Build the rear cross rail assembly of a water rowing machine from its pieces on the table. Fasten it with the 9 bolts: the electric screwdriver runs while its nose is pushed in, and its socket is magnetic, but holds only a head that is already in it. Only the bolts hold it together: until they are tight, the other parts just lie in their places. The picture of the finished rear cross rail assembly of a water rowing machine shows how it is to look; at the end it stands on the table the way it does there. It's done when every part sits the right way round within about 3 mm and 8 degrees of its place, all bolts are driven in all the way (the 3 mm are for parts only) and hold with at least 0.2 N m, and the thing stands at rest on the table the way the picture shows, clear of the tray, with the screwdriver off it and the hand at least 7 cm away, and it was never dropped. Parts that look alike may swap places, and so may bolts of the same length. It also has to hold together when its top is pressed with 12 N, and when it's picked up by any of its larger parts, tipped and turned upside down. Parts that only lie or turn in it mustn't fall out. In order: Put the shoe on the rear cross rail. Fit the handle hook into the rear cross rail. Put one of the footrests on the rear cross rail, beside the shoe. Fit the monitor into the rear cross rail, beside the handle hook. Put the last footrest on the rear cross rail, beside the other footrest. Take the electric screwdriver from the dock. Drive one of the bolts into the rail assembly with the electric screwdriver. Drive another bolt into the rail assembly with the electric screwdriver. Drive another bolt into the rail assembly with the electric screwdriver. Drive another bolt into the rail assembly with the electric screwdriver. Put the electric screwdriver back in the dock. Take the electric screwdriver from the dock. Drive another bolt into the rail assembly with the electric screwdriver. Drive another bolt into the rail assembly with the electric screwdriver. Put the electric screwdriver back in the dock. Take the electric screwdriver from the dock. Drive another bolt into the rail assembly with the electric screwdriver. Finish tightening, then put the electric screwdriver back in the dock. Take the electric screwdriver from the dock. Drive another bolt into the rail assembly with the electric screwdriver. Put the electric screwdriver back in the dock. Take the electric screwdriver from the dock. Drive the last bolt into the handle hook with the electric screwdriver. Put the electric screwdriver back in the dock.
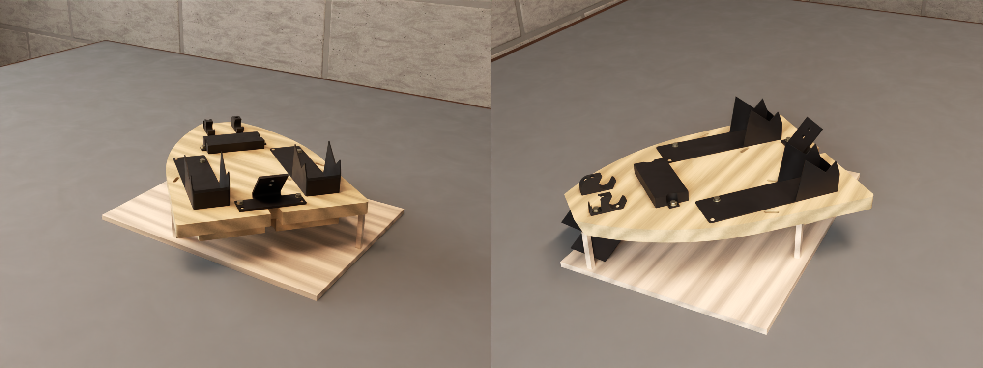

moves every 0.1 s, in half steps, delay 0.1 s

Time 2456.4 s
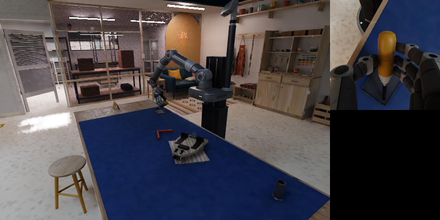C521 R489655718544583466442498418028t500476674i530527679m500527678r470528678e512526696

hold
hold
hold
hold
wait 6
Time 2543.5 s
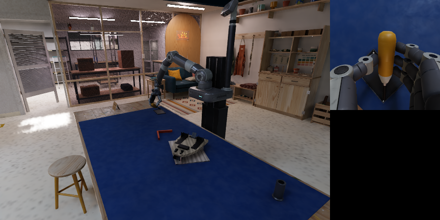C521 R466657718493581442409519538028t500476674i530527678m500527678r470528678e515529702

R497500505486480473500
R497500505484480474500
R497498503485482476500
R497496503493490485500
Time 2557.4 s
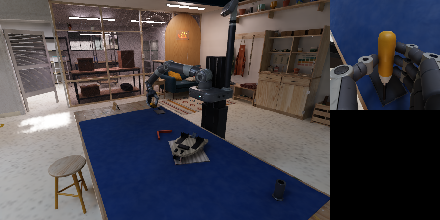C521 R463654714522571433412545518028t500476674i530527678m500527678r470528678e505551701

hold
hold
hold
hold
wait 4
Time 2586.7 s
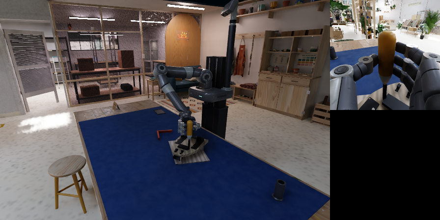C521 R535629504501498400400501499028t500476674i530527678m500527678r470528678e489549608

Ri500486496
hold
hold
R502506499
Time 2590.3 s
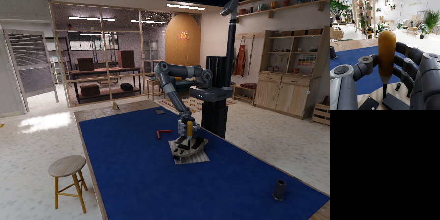C521 R535630503501498400400501499028t500476674i530527679m500527678r470528678e491548605

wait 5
Re560452406
Re560452406
Re560452406
Re560452406
hold
R498506501500496500500
R498502501500492500500
R498498501502492499500
R498496501r500486496
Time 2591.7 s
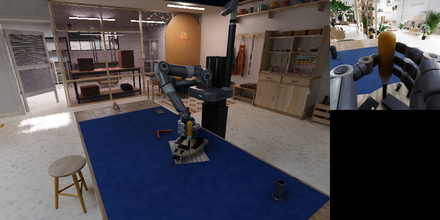C521 R535629503505498400400501495028t500476674i530527678m500527678r470528678e491546606

R498492501
R500486503
R501478502
R501472502
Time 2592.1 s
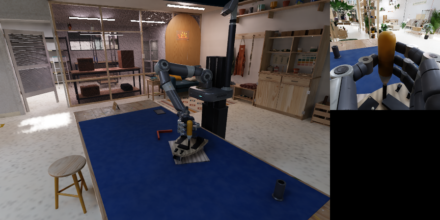C521 R535628503506499400400501494028t500476674i530527678m500527678r470528678e491544606

R501478502
R500488500
R500494500499500498500
hold
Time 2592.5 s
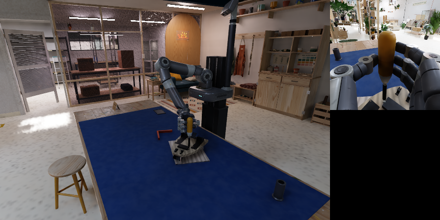C521 R535624503506499400400501494028t500476674i530527678m500527678r470528678e492539607

hold
hold
hold
hold
hold
hold
hold
hold
hold
hold
hold
hold
hold
hold
hold
hold
hold
hold
hold
hold
hold
hold
hold
hold
hold
hold
hold
hold
hold
hold
hold
Ri500486496
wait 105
Rr500485495
hold
hold
hold
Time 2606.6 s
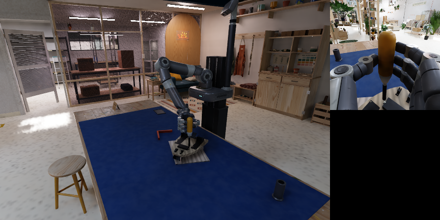C521 R535624503506498400400502494028t500476674i530527678m500527678r470528678e492540607

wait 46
R500498500
R502494496
R507488489
R520484473500496500500
R534484459498494501500
R547488443500492500500
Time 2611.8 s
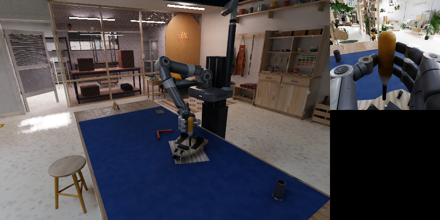C521 R537621500507498400400502493028t500476674i530527678m500527678r470528678e493538604

R555492434500490500500r500486496e525504448
R561494429500490500500
R564496429501490502500
R569492430501488502500e532506445
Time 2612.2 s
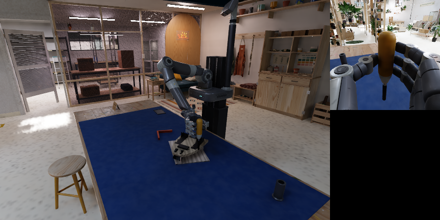C521 R551620484515498401401501485028t500476674i530527678m500527678r470528678e501539590

R572492433500488500500
R570494434500490500500
R569496433501490502500
R570494434501490502500e540510454
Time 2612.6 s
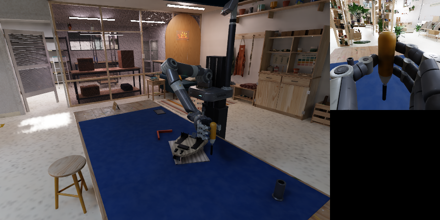C521 R567619468524498403403501476028t500476674i530527678m500527678r470528678e509541577

R570494437502490499500
R571494439502490499500
R576492438500490500500
R577494439500490500500e547516456
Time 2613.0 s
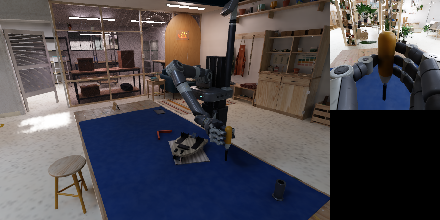C521 R581618456531498405405502469028t500476674i530527678m500527678r470528678e516544570

R575494440501490502500
R574494442501490502500
R577494442500490500500e548522463
R578494443500490500500
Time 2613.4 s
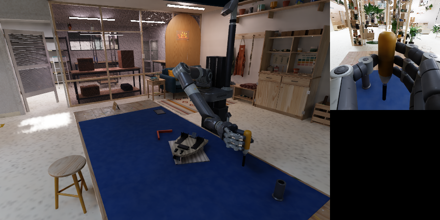C521 R601617440539498408408501461028t500476674i530527678m500527678r470528678e530550558

R579492445500490500500
R582492448501492502500e557526468
R580494449501492502500
R571498454500492500500
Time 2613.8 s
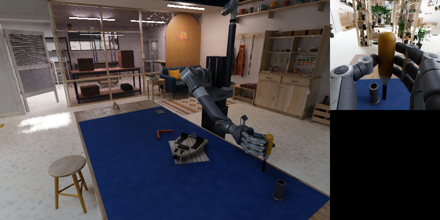C521 R619616428546498411411501454028t500476674i530527678m500527678r470528678e543556551

R560502463500494500500
R541508477500496500500
R521512488
R505510496500500500500
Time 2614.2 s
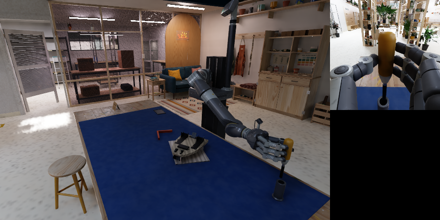C521 R631617420550498413413502450028t500476674i530527678m500527678r470528678e551561547

R500508500
hold
hold
hold
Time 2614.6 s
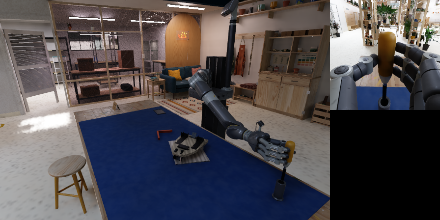C521 R632619420550498413414502450028t500476674i530527678m500527678r470528678e552562547

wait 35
Rt500523490
hold
hold
hold
hold
hold
hold
hold
hold
hold
hold
hold
hold
hold
hold
hold
hold
hold
hold
hold
hold
hold
hold
hold
R498500501
R498504501498498501500
R500514503
R500526503
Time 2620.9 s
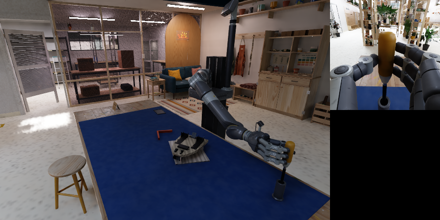C521 R631620420551498414414501449028t500476674i530527678m500527678r470528678e552563547

R500538503
R498550501
R498556501
R500556503
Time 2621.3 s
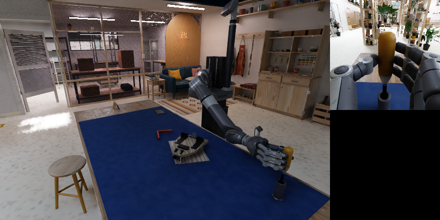C521 R631628420551498414414501449028t500476674i530527678m500527678r470528678e553569546

R500550503
R500538503
R501526502
R500518500
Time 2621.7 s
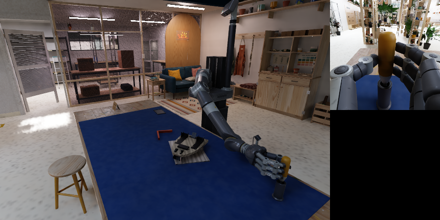C521 R631640421551498414414501449028t500476674i530527678m500527678r470528678e556578546

R500512500
R497506500
R498502501
R498500501
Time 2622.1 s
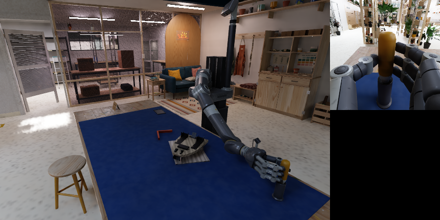C521 R631643420551498414414501449028t500476674i530527678m500527678r470528678e558581546

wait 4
R500498500
hold
hold
R498498501t500514495i500492498m500491498r500491498
Rt500502500i500498500m500498500r500498500
Rt500499500i500501500m500501500r500501500
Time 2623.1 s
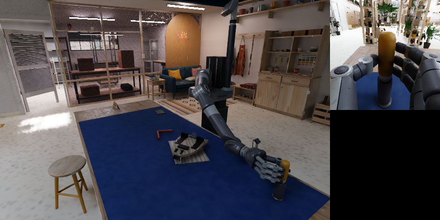C521 R631643420551498414414501449028t500476674i530527678m500527678r470528678e558581546

Rt500498500i500503500m500503500r500503500
Rt500498500
hold
Rt500499500r500500499
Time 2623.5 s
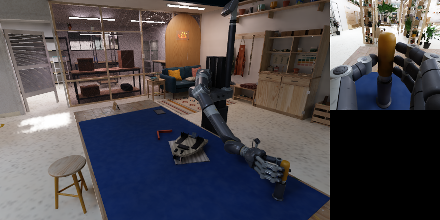C521 R631643420551498414414501449034t500472675i530530679m500530678r470530678e558581546

Rr500499500
Rt500495500i500505500m500504500r500503500
Rt500493501
Ri500504499r500504500
Rt500495501
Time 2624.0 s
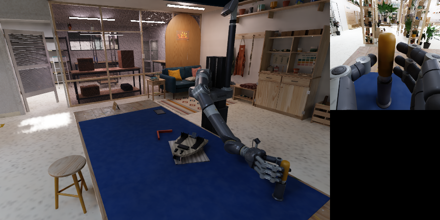C521 R631643420551498414414501449043t500468675i530534679m500533678r470533678e558581546

hold
R500500500
Rt500498500
R499500498497500503500
R499498498496500501500
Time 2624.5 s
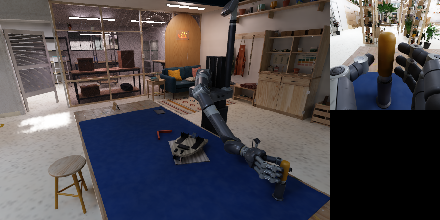C521 R631643420551498414414500449047t500464676i530535678m500534678r470534678e558581546

R499498498497500500500
hold
hold
hold
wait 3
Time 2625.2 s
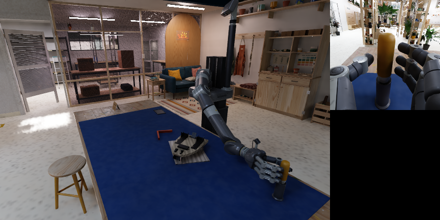C521 R631643420551496414414499449048t500463676i530535678m500534678r470534678e558582546

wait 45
R501502502
R503504500t500502500i500499500m500498500r500499500
Rt500503499m500498499
R500500500502500499500t500508498i500496499m500495498r500496499
Rt500514497i500493499m500492499r500493499
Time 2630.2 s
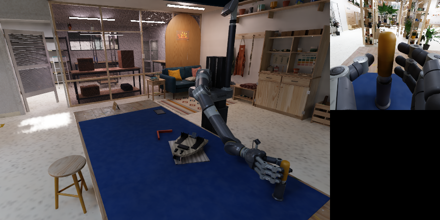C521 R631644420551497414414499449045t500465675i530534678m500533678r470534678e559582546

Rt500513497i500493499m500493499r500493499
Rt500496502i500501501m500502501r500501501
Rt500491502m500505501
Rt500490502m500505501r500504501
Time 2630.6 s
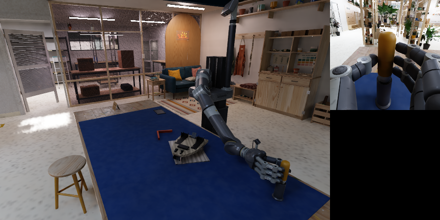C521 R631644420551497414414500449035t500471675i530530678m500529678r470529678e559582546

Rt500495501m500502500r500502500
Rt500499500
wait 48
R500500500501500502500
R502498499504500502500t500504500i500497500m500496500r500496500
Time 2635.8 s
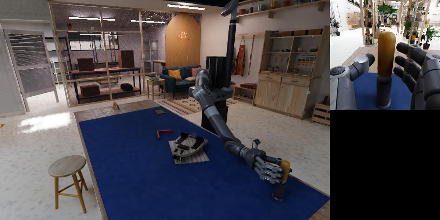C521 R631644420551497414414500449044t500465676i530532678m500532678r470532678e559582546

Rt500506499m500497500r500497500
Rt500515496i500492498m500493498r500492498
Rt500523492i500487497m500488497r500488497
Rt500517495i500490498m500490498r500490498
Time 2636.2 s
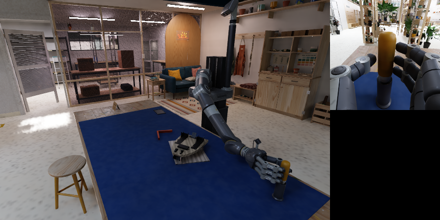C521 R631644420551499414414500449035t500471675i530529678m500529678r470529678e559581546

Rt500521492i500488497m500488497r500488497
hold
Rt500522491i500486496m500487496r500486496
hold
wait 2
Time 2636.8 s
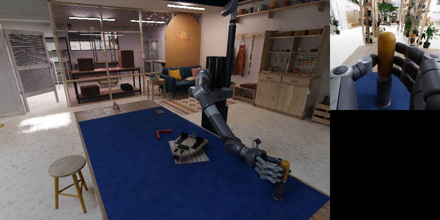C521 R631644420551499414414500449029t500474674i530526677m500526677r470526677e559581546

hold
hold
hold
hold
hold
hold
hold
hold
hold
hold
hold
hold
hold
hold
hold
Rt500522492
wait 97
R500494500
R498488501497500500500
R498476501
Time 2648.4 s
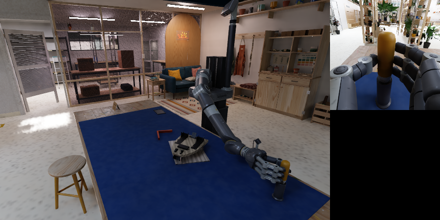C521 R631643420551499414414500449029t500474674i530526677m500526677r470526677e558581546

R497464503
R497452503497500500500
R498444501e478466502
R500432503m500487497
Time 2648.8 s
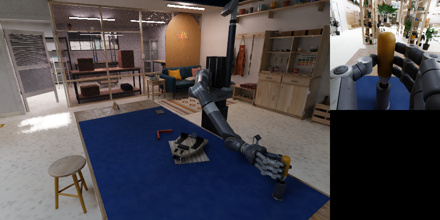C521 R631636420551497414414499449029t500474674i530526677m500526677r470526677e556576546

R495426504
R487432506500500503500
R474444509503502503500
R453458515504506505500
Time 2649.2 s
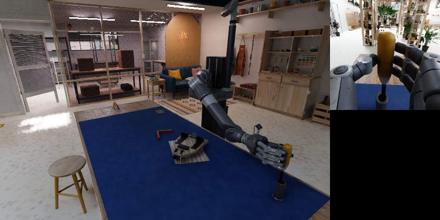C521 R629621421550498414414498450029t500474674i530526677m500526677r470526677e549561548

R437474524505508506500
R425488531506508508500e449452526
R417498538506508508500
R415500542506506508500
